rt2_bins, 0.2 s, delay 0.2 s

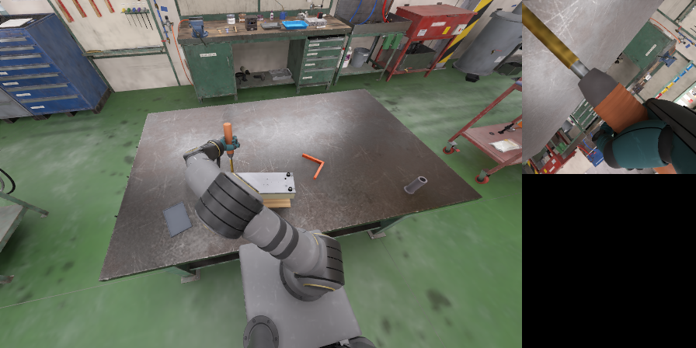R 535 117 1062, 19 -96 -19, 94 24 -23, 0, tips 29 55 85, 17 30 59, 4 29 58. Base. Camera 12 145 1543, 58 -12 -81, -20 -98 0

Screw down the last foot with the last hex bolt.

0 129 128 128 128 128 128 255 128 128 128 128 128 128 128 128 129 128 128 128
